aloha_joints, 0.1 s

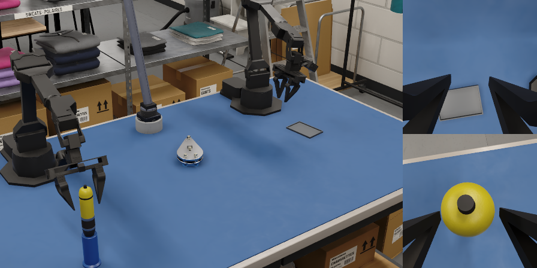R joints -6 15 83 0 52 0, 590 -527 182, 49 -5 -87, -11 -99 0, 62. L joints 12 -18 124 11 72 -88, 307 382 145, -1 -18 -98, -99 11 -1, 40. Camera 1790 -1032 1016, -73 52 -45, 58 82 1
[0.206, -0.307, 2.169, 0.185, 1.255, -1.536, 0.61, -0.107, 0.261, 1.455, -0.002, 0.906, 0.000, 0.94]

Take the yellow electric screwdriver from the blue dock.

[0.206, -0.307, 2.169, 0.185, 1.255, -1.536, 0.61, -0.108, 0.287, 1.450, -0.002, 0.888, 0.000, 0.94]
